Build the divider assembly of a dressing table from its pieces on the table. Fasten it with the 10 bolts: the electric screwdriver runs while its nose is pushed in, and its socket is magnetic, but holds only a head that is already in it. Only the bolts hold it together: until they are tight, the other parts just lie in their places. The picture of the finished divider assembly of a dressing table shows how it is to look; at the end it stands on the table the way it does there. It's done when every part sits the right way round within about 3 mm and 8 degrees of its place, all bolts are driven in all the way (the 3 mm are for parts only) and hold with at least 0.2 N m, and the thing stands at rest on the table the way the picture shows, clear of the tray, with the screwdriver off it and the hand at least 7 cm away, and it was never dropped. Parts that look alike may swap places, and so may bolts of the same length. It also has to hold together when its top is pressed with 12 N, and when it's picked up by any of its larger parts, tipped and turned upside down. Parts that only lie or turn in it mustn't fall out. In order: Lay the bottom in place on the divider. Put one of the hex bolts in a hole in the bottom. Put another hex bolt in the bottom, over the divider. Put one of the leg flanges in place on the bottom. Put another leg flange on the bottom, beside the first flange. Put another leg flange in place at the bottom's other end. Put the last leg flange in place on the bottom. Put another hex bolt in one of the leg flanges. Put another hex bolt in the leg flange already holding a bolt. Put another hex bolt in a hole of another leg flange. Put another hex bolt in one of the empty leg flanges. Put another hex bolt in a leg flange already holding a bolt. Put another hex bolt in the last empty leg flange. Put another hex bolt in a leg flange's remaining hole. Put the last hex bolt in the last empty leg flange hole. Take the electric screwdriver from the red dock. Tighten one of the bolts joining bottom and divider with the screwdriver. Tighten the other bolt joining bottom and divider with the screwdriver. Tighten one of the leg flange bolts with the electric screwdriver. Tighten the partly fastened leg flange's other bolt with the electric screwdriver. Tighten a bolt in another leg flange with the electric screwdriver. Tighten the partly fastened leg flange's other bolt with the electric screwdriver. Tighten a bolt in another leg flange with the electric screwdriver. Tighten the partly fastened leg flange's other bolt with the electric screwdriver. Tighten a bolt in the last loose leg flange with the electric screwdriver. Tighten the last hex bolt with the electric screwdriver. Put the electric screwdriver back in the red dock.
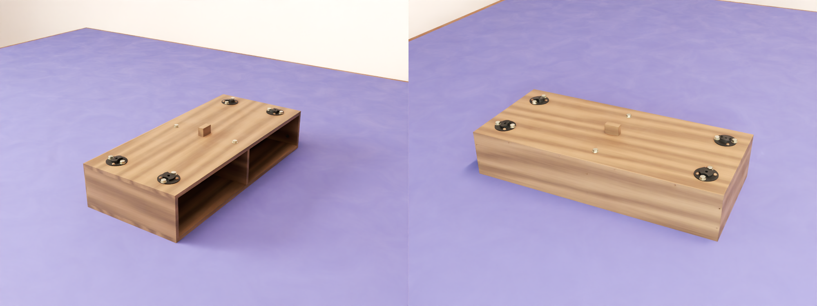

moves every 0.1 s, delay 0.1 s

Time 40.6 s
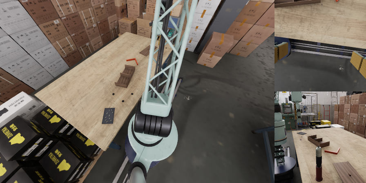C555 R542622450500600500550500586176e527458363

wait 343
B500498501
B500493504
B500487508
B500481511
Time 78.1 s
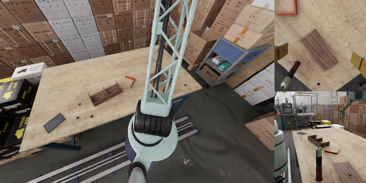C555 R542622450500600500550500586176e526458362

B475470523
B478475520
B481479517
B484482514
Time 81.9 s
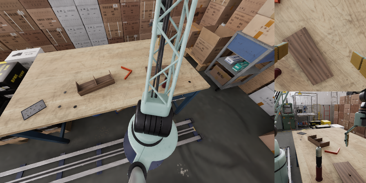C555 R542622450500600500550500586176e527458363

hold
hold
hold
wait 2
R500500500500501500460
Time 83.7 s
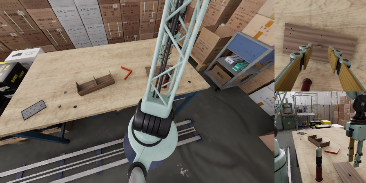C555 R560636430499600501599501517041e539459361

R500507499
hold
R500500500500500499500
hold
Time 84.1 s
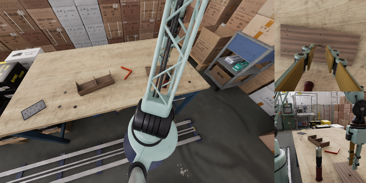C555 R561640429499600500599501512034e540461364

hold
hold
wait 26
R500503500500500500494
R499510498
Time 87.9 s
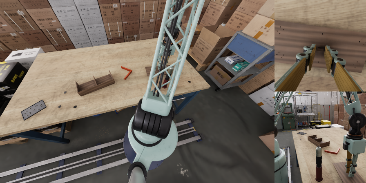C555 R559656427500600500599500512028e543468374

hold
hold
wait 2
R500500500500500500481
hold
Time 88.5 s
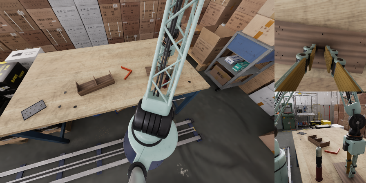C555 R559656427500600500599500512028e543468374

hold
hold
hold
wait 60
R500497500
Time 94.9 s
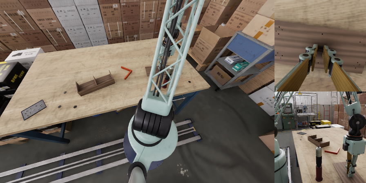C555 R559657427500600500599500512017e543468374

R499489500500498500500
R495481500500492500500
R486476502500481500500
R475477504500471500500
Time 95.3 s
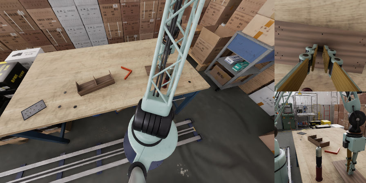C555 R558651427500600501598500520017e541466371

R463481506499465500500
R455485507499464500500
R449488507499465501500
R446490505500467502500
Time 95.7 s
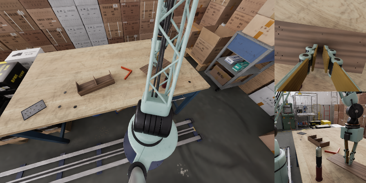C555 R542643429502600499575499566017e531461367

R445492502500469502500
R447494499500471502500
R447495497500472502500
R446496496500473503500
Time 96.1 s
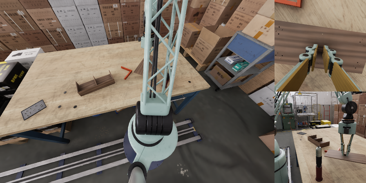C555 R519640431502600500538499592017e517459365

R445495494499474503500
R446495493499474502500
R445494491499475502500
R446495488500476503500
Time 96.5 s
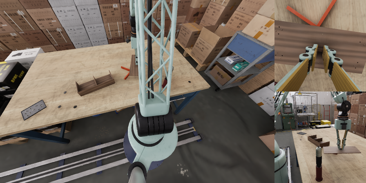C555 R496638428503600500499500600017e504457362

R447497485499475503500
R448499483499476503500
R449500482499476502500
R450499479499476502500
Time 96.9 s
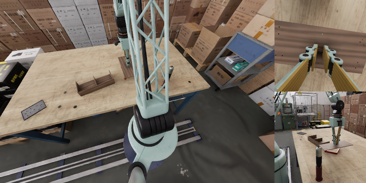C555 R474637422502600500464500593017e492456357

R450498477499476502500
R450498476499475502500
R452499474499475502500
R453500472498475503500
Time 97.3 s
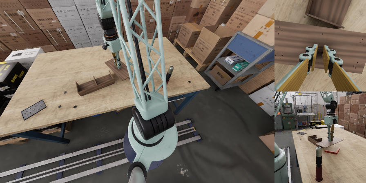C555 R452636413503600501432501573017e481455351

R454501471498474503500
R455501469498473502500
R456501466498472502500
R457500464499470502500
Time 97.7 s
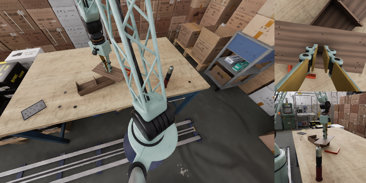C555 R433637400502600501409502542017e470455345

R457501463499468502500
R460502463498467502500
R464504465497466502500
R470504469497467502500
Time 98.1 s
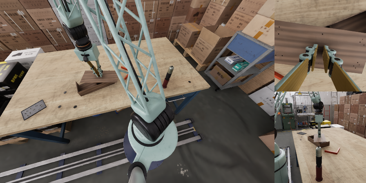C555 R415637385502600502400502495017e460454337

R479504477498472502500
R487504485498478502500
R494504493498485501500
R498503497499491501500
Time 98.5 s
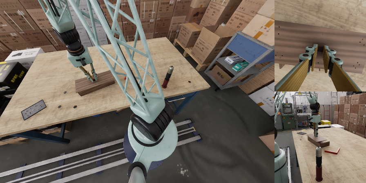C555 R407639376501600501410501457017e454455332

hold
hold
R500499500500500500500
hold
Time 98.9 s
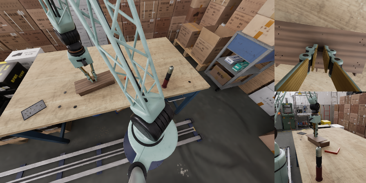C555 R407640376500600500412500452017e454455333

hold
hold
R500500500
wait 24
R500500501
R498500506
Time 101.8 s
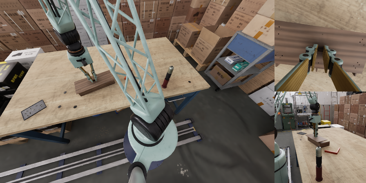C555 R406639376500600501412500452017e454455333

R495500512
R492501516499501500500
R490502517
R492505514
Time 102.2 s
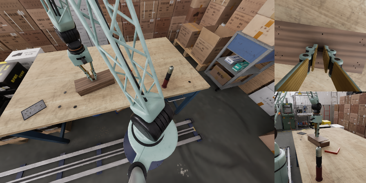C555 R404640381501600499412500453017e453457335

R496508508
R498509503
R500507500501500500500
R500504500
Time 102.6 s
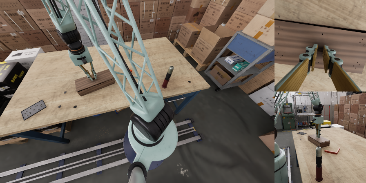C555 R402643384500600499412500453017e450460339

R500503500
R500502500
hold
hold
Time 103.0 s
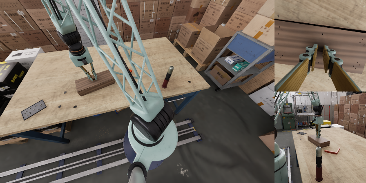C555 R402645384500600500412500453017e449461340

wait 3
R500500500
R499501500
hold
hold
R500501500
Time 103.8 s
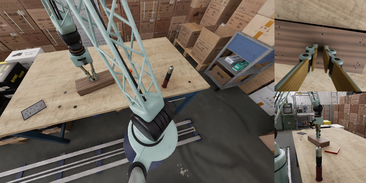C555 R402645384501600500412500453017e449461340

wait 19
R501501498
R501500497
R502500497
R502500497
R502500497
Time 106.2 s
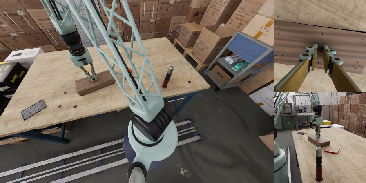C555 R403645383501600500412500453017e449461340

hold
R501501499
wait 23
R501501500500500500514
R501501500500500500511
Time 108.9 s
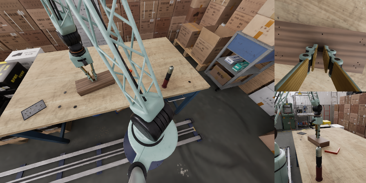C555 R403645382500600500412500453017e449460339

hold
hold
R499500500
hold
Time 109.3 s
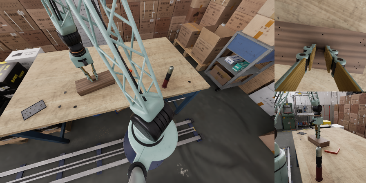C555 R403645382500600500412500453028e449460339

hold
hold
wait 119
R500497500500502500505
R499491500500505500500
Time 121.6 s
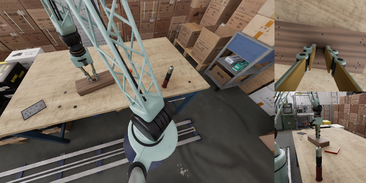C555 R403645382501600500412500453028e449460339

R496487499500511500500
R490490496501522500497
R484495493501531500500
R481497489501534500500
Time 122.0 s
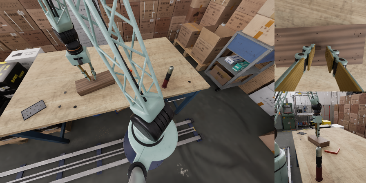C555 R400641381500600501403500476033e450459337

R479498487501533500507
R477498486501532500500
R475499486502532500500
R474498486501532500500
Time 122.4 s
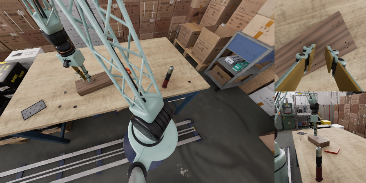C555 R391639376502600503403501524030e446459332

R473498486501532501500
R472498486501533500500
R470498484501534500500
R469500484501534500500
